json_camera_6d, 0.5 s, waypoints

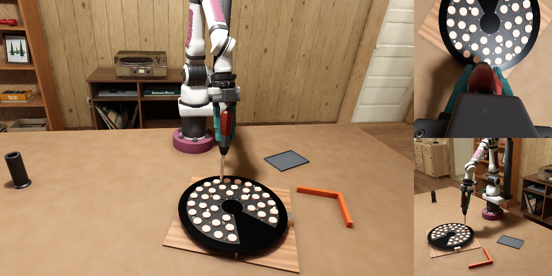R 52 -6 746, 4 97 22, -94 11 -31, 32. Camera 520, 4 -89 -46
{"arm": {"position": [0.052, -0.006, 0.746], "rotation": [0.330, 0.196, -0.923, -0.943, 0.111, -0.313], "gripper": 0.032}}

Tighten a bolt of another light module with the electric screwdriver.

{"arm": {"position": [0.061, -0.011, 0.741], "rotation": [0.301, 0.196, -0.933, -0.953, 0.095, -0.287], "gripper": 0.020}}
